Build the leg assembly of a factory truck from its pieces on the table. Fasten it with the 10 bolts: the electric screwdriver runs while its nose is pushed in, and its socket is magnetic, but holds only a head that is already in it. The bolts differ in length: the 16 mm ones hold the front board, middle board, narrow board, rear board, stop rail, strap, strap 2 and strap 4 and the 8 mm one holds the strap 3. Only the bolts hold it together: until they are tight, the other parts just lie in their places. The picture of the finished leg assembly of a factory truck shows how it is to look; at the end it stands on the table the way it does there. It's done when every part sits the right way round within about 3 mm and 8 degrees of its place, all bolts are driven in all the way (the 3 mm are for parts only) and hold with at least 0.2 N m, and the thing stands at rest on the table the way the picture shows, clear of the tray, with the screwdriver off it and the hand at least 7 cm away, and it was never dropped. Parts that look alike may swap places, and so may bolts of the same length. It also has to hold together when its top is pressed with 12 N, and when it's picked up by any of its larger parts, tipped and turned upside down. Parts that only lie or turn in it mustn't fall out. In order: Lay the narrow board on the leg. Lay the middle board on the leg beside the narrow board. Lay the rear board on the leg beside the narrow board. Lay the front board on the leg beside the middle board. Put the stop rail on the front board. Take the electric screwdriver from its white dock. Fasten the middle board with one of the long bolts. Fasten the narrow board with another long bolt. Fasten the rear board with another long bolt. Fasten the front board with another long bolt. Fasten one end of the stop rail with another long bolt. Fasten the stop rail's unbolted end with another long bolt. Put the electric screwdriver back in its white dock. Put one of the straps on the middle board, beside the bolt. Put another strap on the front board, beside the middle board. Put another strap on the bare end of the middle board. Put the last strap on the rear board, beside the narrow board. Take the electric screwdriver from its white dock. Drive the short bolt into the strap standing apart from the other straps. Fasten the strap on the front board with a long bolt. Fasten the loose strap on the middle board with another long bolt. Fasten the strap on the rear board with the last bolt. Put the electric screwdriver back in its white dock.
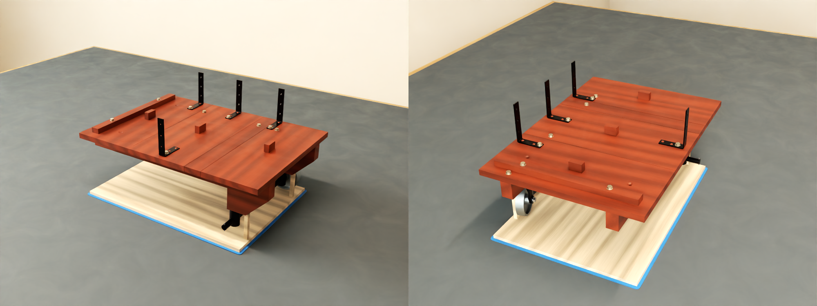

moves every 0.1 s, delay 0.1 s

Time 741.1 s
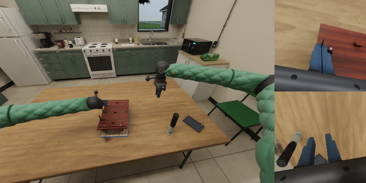C537 R534613388499600500485500599022e649559335 L424645401498570571600500503000e323575295

L500500500
L499501499
hold
hold
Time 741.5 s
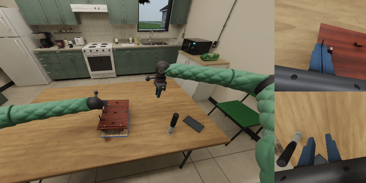C537 R534613388499600500485500599022e649559335 L424645402498570571600500503000e323575294

L501500498
hold
L501500499
L500499500
L499500500
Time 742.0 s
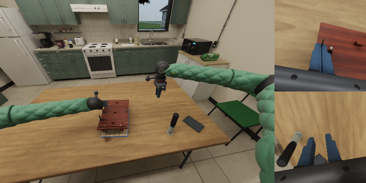C537 R534613388499600500485500599022e649559335 L424645401498570571600500503000e323575295

hold
hold
hold
hold
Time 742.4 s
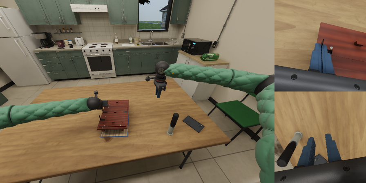C537 R534613388499600500485500599022e649559335 L424645402498570571600500503000e323575295

hold
hold
hold
hold
